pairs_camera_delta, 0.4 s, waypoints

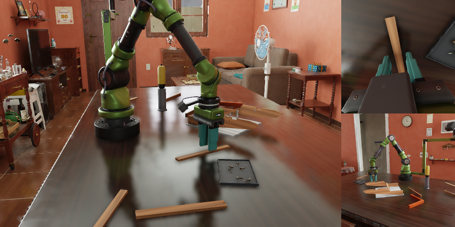R 119 97 966, 2 96 27, 50 22 -84, 36. Camera 382, -2 -96 -27

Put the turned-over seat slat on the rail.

position x=-50 y=+4 z=-27 rotation rx=-0.1 ry=-0.1 rz=+0.1
